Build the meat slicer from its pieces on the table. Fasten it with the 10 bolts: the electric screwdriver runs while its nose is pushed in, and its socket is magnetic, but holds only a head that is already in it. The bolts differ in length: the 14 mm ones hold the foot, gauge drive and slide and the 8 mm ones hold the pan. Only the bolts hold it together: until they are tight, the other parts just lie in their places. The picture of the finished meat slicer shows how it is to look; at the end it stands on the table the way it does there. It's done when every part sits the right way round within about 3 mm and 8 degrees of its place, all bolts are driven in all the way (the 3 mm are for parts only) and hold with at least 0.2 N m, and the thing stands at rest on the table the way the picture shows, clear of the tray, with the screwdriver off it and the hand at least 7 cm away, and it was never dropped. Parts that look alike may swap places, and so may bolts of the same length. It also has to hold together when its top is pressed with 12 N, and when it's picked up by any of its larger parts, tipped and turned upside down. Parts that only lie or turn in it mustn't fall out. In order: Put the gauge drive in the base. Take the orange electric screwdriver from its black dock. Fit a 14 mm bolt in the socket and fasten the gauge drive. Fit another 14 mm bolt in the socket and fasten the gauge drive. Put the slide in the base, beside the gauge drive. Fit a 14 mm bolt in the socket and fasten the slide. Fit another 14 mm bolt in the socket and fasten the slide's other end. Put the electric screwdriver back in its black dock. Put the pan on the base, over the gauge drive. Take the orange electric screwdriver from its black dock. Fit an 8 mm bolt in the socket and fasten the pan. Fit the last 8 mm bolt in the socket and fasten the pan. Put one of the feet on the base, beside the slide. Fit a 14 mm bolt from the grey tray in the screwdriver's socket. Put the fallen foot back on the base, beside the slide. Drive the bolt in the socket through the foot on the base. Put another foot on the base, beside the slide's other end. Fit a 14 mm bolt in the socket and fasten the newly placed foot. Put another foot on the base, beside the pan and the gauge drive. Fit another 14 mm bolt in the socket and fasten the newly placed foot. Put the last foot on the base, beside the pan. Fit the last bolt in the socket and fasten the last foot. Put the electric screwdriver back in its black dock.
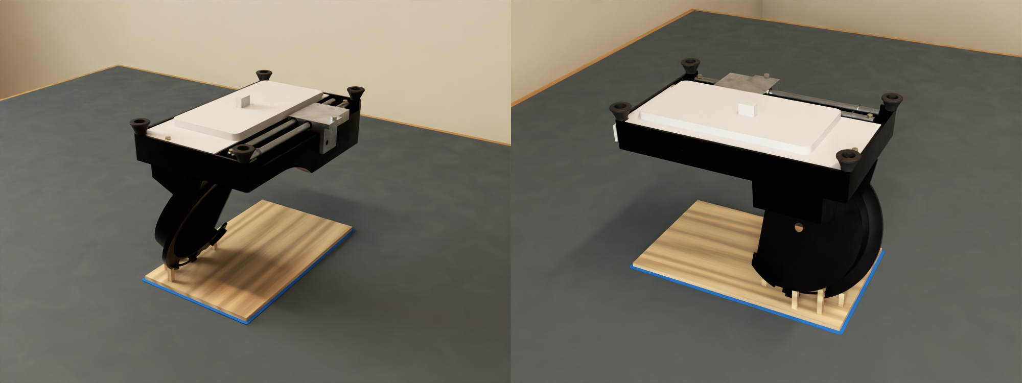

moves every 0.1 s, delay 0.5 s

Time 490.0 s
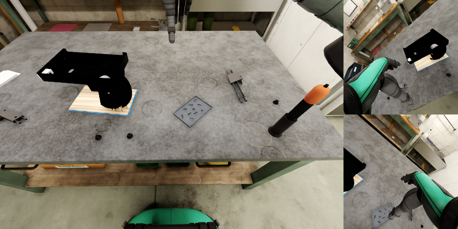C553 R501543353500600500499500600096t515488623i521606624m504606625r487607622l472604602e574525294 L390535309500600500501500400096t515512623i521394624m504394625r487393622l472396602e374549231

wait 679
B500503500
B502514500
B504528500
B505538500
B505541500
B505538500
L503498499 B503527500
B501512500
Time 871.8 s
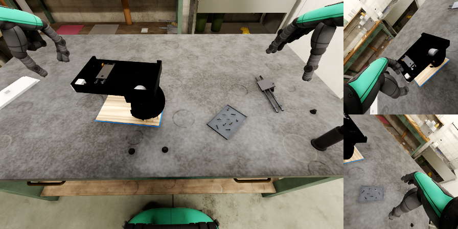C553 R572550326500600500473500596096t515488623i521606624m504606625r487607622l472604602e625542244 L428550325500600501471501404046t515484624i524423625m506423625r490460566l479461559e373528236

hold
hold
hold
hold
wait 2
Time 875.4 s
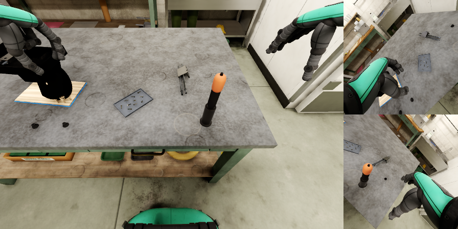C553 R572550326500600500473500596096t515488623i521606624m504606625r487607622l472604602e625542244 L427550325500600500475500403046t515484624i524423625m506423625r490460566l479461559e372527236

B493474500
B494479501
B496484500
B497488500
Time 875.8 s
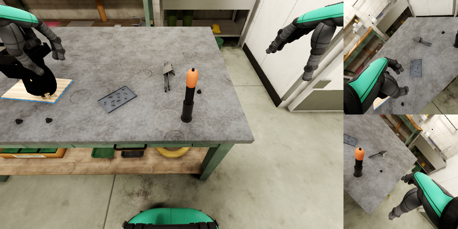C553 R572550326500600500473500596096t515488623i521606624m504606625r487607622l472604602e625542244 L427550325500600500475500403046t515484624i524423625m506423625r490460566l479461559e372527236

B498493500
hold
hold
hold
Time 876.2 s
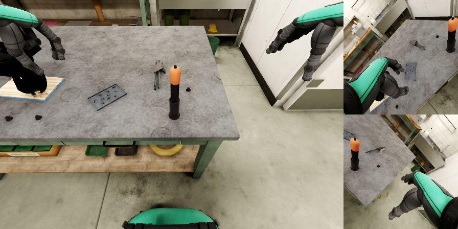C553 R572550326500600500473500596096t515488623i521606624m504606625r487607622l472604602e625542244 L427550325500600500475500403046t515484624i524423625m506423625r490460566l479461559e373527236

hold
hold
hold
hold
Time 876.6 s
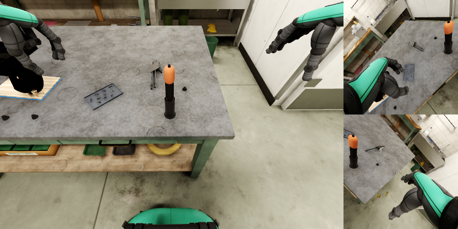C553 R572550326500600500473500596096t515488623i521606624m504606625r487607622l472604602e624542244 L427550325500600500475500403046t515484624i524423625m506423625r490460566l479461559e372527236

hold
hold
hold
hold
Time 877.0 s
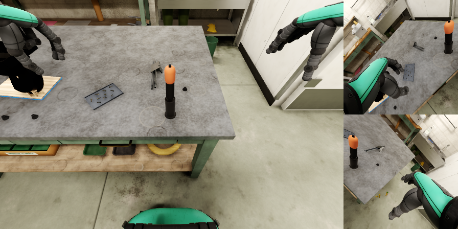C553 R572550326500600500473500596096t515488623i521606624m504606625r487607622l472604602e625542244 L427550325500600500475500403046t515484624i524423625m506423625r490460566l479461559e373527236

hold
hold
hold
hold
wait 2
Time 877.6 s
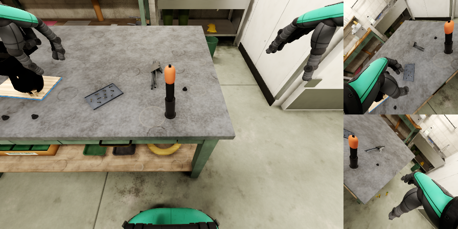C553 R572550326500600500473500596096t515488623i521606624m504606625r487607622l472604602e625542244 L427550325500600500475500403046t515484624i524423625m506423625r490460566l479461559e373527236

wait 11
Lt500503500i500495501m500498500r500500502
Lt500512501i499486502m499490501r500503513l501503506
Lt500521501i498481501m499480501r498486542l501499528
Lt500522499i497482499m498478501r497457553l497473546
Lt500517497i498486497m498481498r497433537l492443538
Lr499448512l492443515
Lt500504499m500496499l496462495
Lm500499500r501492498l500484493
hold
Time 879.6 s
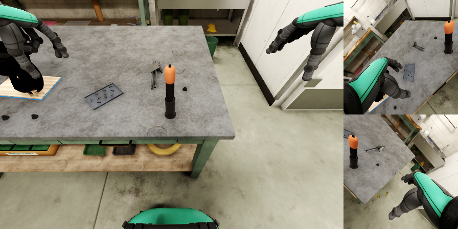C553 R572550326500600500473500596096t515488623i521606624m504606625r487607622l472604602e625542244 L427550325500600500475500403086t515504625i522402627m505404627r488447610l479459591e373527236

Lr500498500
hold
hold
hold
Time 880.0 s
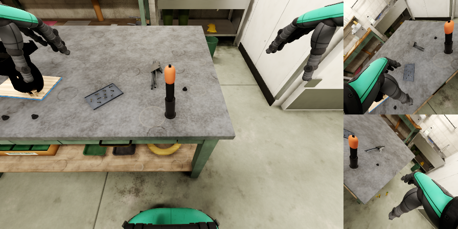C553 R572550326500600500473500596096t515488623i521606624m504606625r487607622l472604602e625542244 L427550325500600500475500403096t515513623i521398625m504394625r487396622l471401605e373527236

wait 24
Lt500499500i500499500m500501500r500501500l500501500
L500495500500500498500t500498501r500504500l500502501
L501489500500499494500t500490502i500504501m500505500r500505500l500502501
L506485501499499489500t500488503i500507501m500506500
L515484503498499484500r500502500l500502501
L525488507498498480500t500503499i500498499l500502501
L534494510498498477500t500505499i500497499m500501500r500501500l500497499
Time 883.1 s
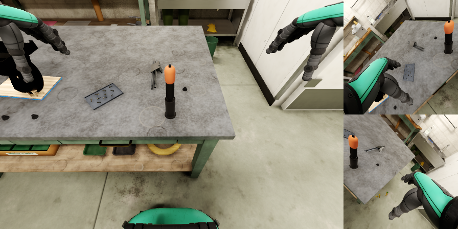C553 R572550326500600500473500596096t515488623i521606624m504606625r487607622l472604602e625542244 L427550325500600500475500403096t515512623i521397625m504394625r487394622l473397603e373527236

L540499512498498476500t500502499i500499499m500501500r500502500l500501501
L544501511498498476500t500501500m500501500r500501500l500497499
L544502510498498477500t500498500i500501500m500501500r500502500l500502501
L544502510498497477500t500494501i500503501m500503500r500503500l500504502
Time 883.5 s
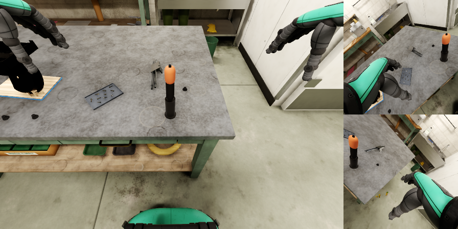C553 R572550326500600500473500596096t515488623i521606624m504606625r487607622l472604602e625542244 L431544326516599499476502403084t515501626i521404626m504400625r487398622l472399604e373527237

L544502510498497476500t500488501i500506501m500504500
L544502509498498476500t500489501i500506501m500504500r500502500l500502501e505504514
Re500500500 L543502510498498476500t500490500i500506500m500504500
L543503510498497476500t500495500m500503500r500502500e508507519
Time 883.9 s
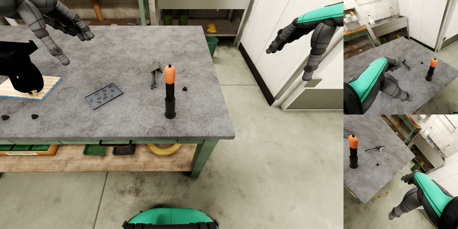C553 R572550326500600500473500596096t515488623i521606624m504606625r487607622l472604602e625542244 L449542330548588496481506402088t515504625i521402625m504401625r488400621l472398604e374528241

Re500503502 L538512509498497476500t500509498i500496499m500499500
L532516506499497477500i500495499m500499500e507514514
L521525503498498480500
L510521501499499484500
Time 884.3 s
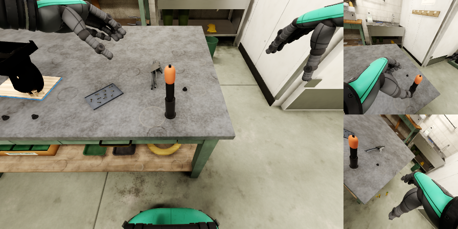C553 R572551326500600500473500596096t515488623i521606624m504606625r487607622l472604602e625542244 L468543335575566495486508401073t515494626i521408626m504405625r488403621l473404606e376531248

L502525501499499488500t500501500
L501524501499498489500
L502525500499498488500
L502526500499499488500
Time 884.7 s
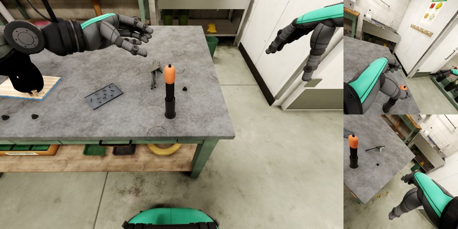C553 R572551326500600499473501596096t515488623i521606624m504606625r487607622l472604602e625542244 L486546338593537496493508401076t515497625i521407626m504406625r488405621l473404606e379535256

L500528500499499488500
L499526500499499488500
L499523499499499489500
L500517499499499492500
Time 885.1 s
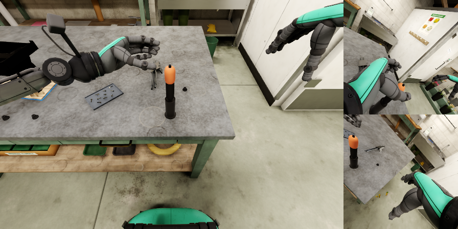C553 R572550326500600500473500596096t515488623i521606624m504606625r487607622l472604602e625542244 L489556339599515498497508400080t515501624i521406625m504406625r488405621l473404606e383556254

L501509500
hold
hold
hold
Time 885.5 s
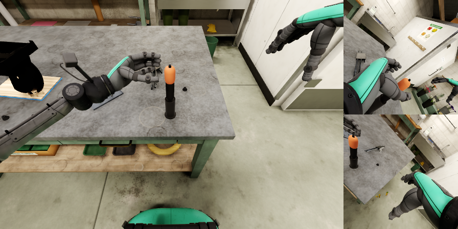C553 R572550326500600500473500596096t515488623i521606624m504606625r487607622l472604602e625542244 L489565339600499499499507400080t515501624i521406625m504406625r488405621l473404606e391575247

hold
hold
hold
hold
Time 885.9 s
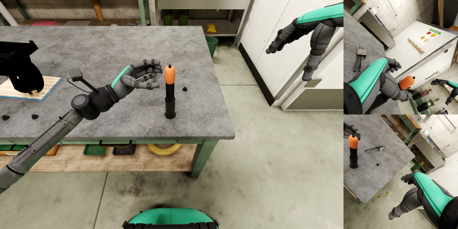C553 R572550326500600500473500596096t515488623i521606624m504606625r487607622l472604602e625542244 L489570339600492500500506400080t515501624i521406625m504406625r488405621l473404606e397583243

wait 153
L503499500
L509499500
L518498500501499499500e504500509
L526498500
L531497499
L534496499
L532497499
L526499499501500500500
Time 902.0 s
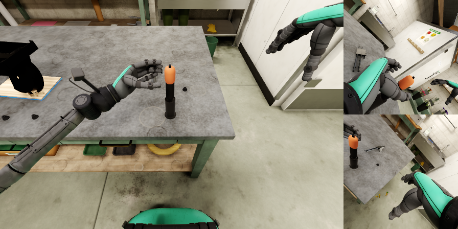C553 R572550326500600500473500596096t515488623i521606624m504606625r487607622l472604602e625542244 L491569339600492500500506400080t515501624i521406625m504406625r488405621l473404606e398583244

L520499499
L515499500
L509499500
L505499500
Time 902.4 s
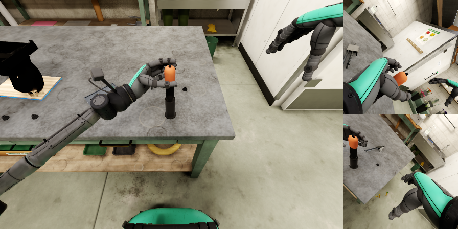C553 R572550326500600500473500596096t515488623i521606624m504606625r487607622l472604602e625542244 L503568339600491501501507400080t515501624i521406625m504406625r488405621l473404606e401583251

L503499500
hold
hold
hold
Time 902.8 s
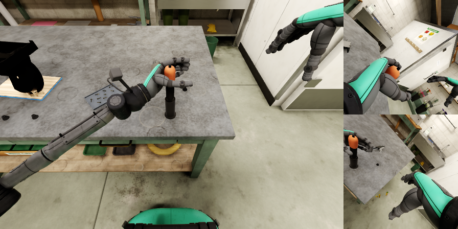C553 R572550326500600500473500596096t515488623i521606624m504606625r487607622l472604602e625542244 L513568339600491500501508400080t515501624i521406625m504406625r488405621l473404606e405583257

hold
hold
hold
hold
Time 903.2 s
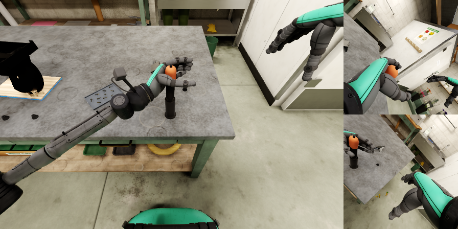C553 R572550326500600500473500596096t515488623i521606624m504606625r487607622l472604602e625542244 L514568339600491500501507400080t515501624i521406625m504406625r488405621l473404606e405582258

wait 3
Lt501499500i500504500
Lt506485501i500527495m500512499r500507500l500501501
Lt512470499i500552471m501539483r501535492l501519504
Lt515451488i500545448m501552454r502553469l505549494
Lt511454482i500520450m501537444r502547448l507558466
Lt506467482i500501469r502522451l504535448
Lt503482487i500499488l500509459
Lt502492494i500497490m500498488r500499488l499498482
Lt501493494i500496488m500497488r500498488l499495489
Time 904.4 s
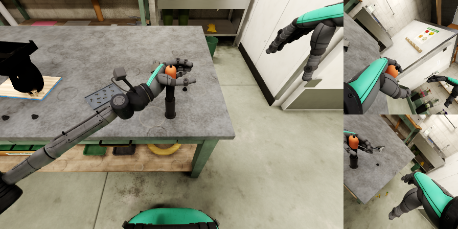C553 R572550326500600500473500596096t515488623i521606624m504606625r487607622l472604602e625542244 L514568339600491500501507400022t524479625i521450607m505435615r488429617l473417610e405582258

Lt498492494i500495488m500496489r500497488l499494488
Lt501492494i500495486m500495488r500496487l499494486
Lt501491494i500494486m500494487r500495487l500493486
Lt502491493i500493485r501495485l500492486
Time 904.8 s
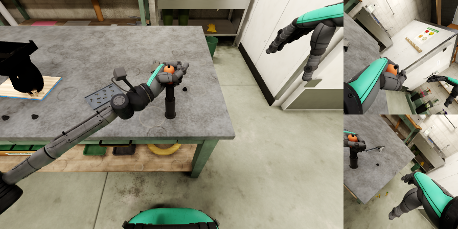C553 R572550326500600500473500596096t515488623i521606624m504606625r487607622l472604602e625542244 L515567339600491500501507400000t533442608i521462575m505462574r490465571l478466566e406582258

Lt501493495m500493486r501494485l500491485
Lt501492495i500493485m500493485r500493484l499491485
L498500500m500492484
L498499500t500492495i500493484r500492484l499491485
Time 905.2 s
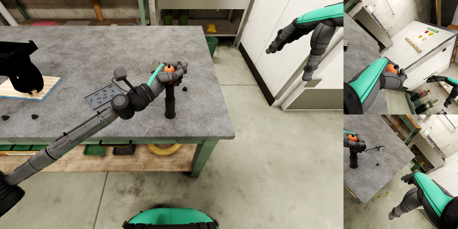C553 R572550326500600500473500596096t515488623i521606624m504606625r487607622l472604602e625542244 L515567339600490500501508400000t533439604i520462574m505463573r490466569l478467565e406583257

L498496500t500491495m500492484r501492484
L498491500t499491494l499491485
L498485500t499491494i500493484m500492483r501492483l499491484
L499477500t499490493
L500471500i500493483r501492483l500491484
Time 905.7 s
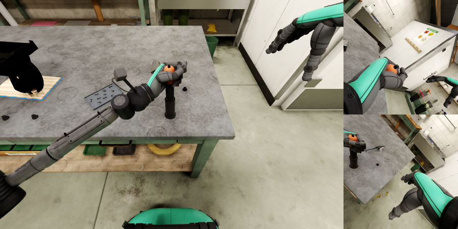C553 R572550326500600500473500596096t515488623i521606624m504606625r487607622l472604602e625542244 L515567339599490500501508400000t535437603i520463573m505463573r490467568l479467564e406583257

L500466500t499489494m501492482r501492483
L500463499r501492482l500490484
L499463499t499489493i500493483
L500467500i500493482m500492482
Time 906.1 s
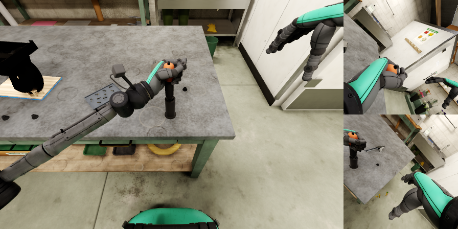C553 R572550326500600500473500596096t515488623i521606624m504606625r487607622l472604602e625542244 L514564339600490501501507400000t535437602i520463573m505463572r490467568l479468563e404579260

L500474500t498488492
L500482500t498488492m500492481
L499491500t498488491
L499496500500500501500i501493482l500490484
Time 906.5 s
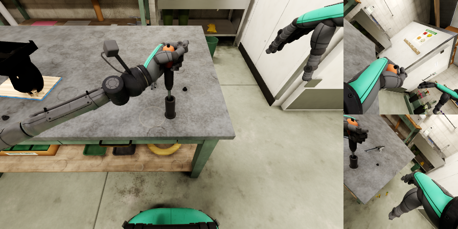C553 R572550326500600500473500596096t515488623i521606624m504606625r487607622l472604602e625542244 L514548339600490501501507400000t535437603i520463572m506464571r491468567l479468562e396560270

L500499499
Lt498488491i501494481r502492482
Lt498488492
hold
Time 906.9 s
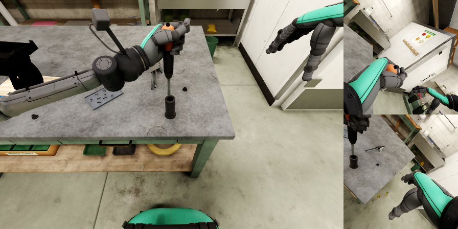C553 R572550326500600500473500596096t515488623i521606624m504606625r487607622l472604602e625542244 L514539339600490501501507400000t535436603i519464572m505464571r491468566l479469562e395552272

hold
Lm501492481
hold
hold
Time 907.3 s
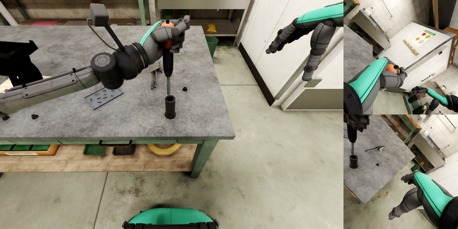C553 R572550326500600500473500596096t515488623i521606624m504606625r487607622l472604602e625542244 L514538339600491501501507400000t535436602i520464572m506465571r491469566l479469562e395551273

hold
Ll500490484
Li500494481
Lm500492480
Lt498489492i500494480
hold
Lt498489493
Ll499490485
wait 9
Ll499490486
hold
Lt497489493
hold
hold
Lt498489493
Ll498490486
hold
hold
Ll499490486
hold
Lr501491483
Lm500492481
hold
hold
hold
hold
Li501494480
hold
hold
hold
hold
Lt499489493
hold
hold
Lt498489493
hold
hold
hold
Ll499490486
Lt497489493
hold
hold
hold
hold
hold
hold
Lm501492481
hold
Li500493480
hold
hold
hold
hold
hold
Lt498489492
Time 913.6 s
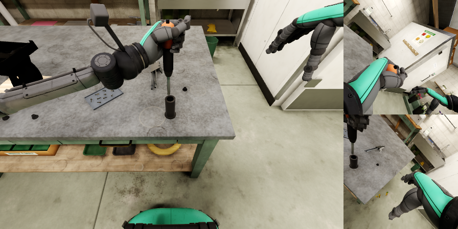C553 R572550326500600500473500596096t515488623i521606624m504606625r487607622l472604602e625542244 L514538339600491501501507400000t535436603i520464572m505465571r491469566l479469561e395551273

hold
hold
hold
hold
Lm500492481
hold
Lt498489494
hold
hold
hold
Lt498489492
Li501494480
hold
hold
hold
hold
hold
hold
Lt499489493
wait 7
L498499500r502491484
L493497502500499501500e495493498
L485495505e491490495
L474491509500498501500
L464489513
L459487514501498500500
L457487514501497500500
L457486514500497501500r501491484
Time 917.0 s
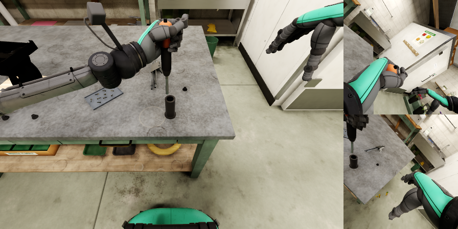C553 R572550326500600500473500596096t515488623i521606624m504606625r487607622l472604602e625542244 L511537340600491502502507400000t536436603i520464572m505465571r491469566l479469561e393549271

L457486515500497501500
L456487516501497500500
L455488516501497500500i500493480e496511487
L458488517500497500500
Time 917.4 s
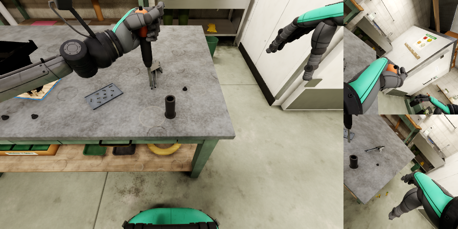C553 R572550326500600500473500596096t515488623i521606624m504606625r487607622l472604602e625542244 L497533345599491505505508400000t536436603i520464572m505465571r491469566l479469561e388549266

L461489520500497501500
L465490525500497500500
L468491530501497500500
L472491532501497500500
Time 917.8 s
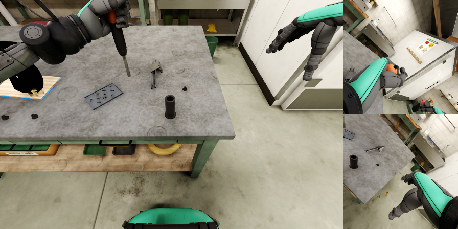C553 R572550326500600500473500596096t515488623i521606624m504606625r487607622l472604602e625542244 L478528352599491509510508401000t536436603i520464572m505465571r491469566l479469561e383549258

L476490530500497501500
L482491522500497501500e506493513
L489494513i501493481
L495497506
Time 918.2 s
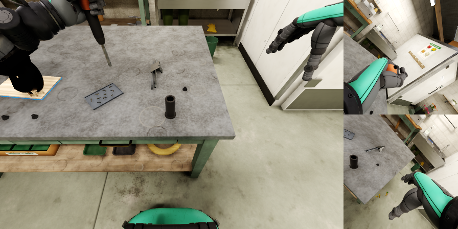C553 R572550326500600500473500596096t515488623i521606624m504606625r487607622l472604602e625542244 L461524363599490514514508401000t536436603i519464572m505465571r491469566l479469561e383552257

hold
hold
L500498499m500491482
hold
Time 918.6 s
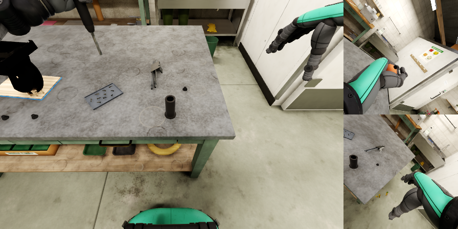C553 R572550326500600500473500596096t515488623i521606624m504606625r487607622l472604602e625542243 L452520374598490517518509402000t536436603i519464572m505465571r491469566l479469561e388552264

hold
hold
hold
hold
hold
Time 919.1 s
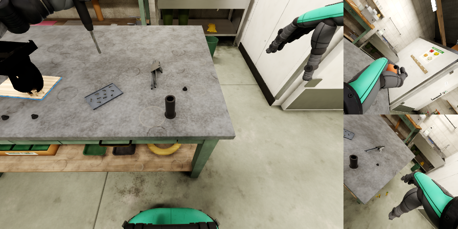C553 R572550326500600500473500596096t515488623i521606624m504606625r487607622l472604602e625542244 L451520375598490517518509402000t536436603i520464572m505465571r491469566l479469561e388552265

hold
R500498499 L500497499
R500491499 L501489499e510506502
R500482498501500500500 L501479498e520510504
R501476498 L499475498r500491484e525505504
R500480498e493492504 L500480499e527503505
R500486500 L500486501e527504505
R500496502499500500500e495502505 L500498503m501491482e524510506
R500501502 L501502502
